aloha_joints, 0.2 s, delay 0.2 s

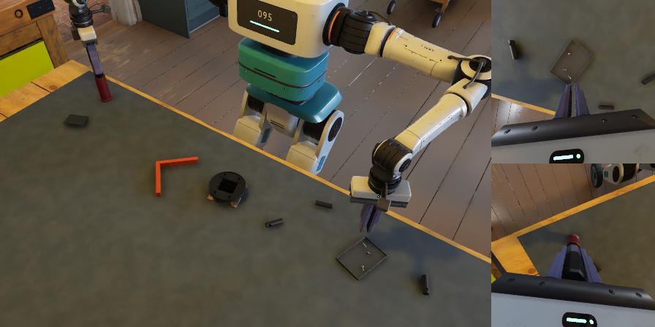R joints -9 108 -10 91 -72 72 -155, 370 -567 136, 0 0 -100, 45 89 0, 32. L joints 105 89 -119 105 -93 77 46, 361 489 66, 0 0 -100, 50 -86 0, 8. Torso joints 332. Base. Camera 1030 609 930, -55 -42 -72, -61 79 0
[1.835, 1.552, -2.069, 1.825, -1.620, 1.344, 0.806, 0.06, -0.151, 1.877, -0.168, 1.593, -1.262, 1.252, -2.705, 0.25, 0.332, 0.000, 0.000, 0.000]

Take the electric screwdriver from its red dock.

[1.840, 1.553, -2.068, 1.826, -1.620, 1.350, 0.806, 0.07, 0.001, 1.670, -0.102, 1.592, -1.474, 1.465, -2.664, 0.17, 0.330, 0.000, 0.000, 0.000]
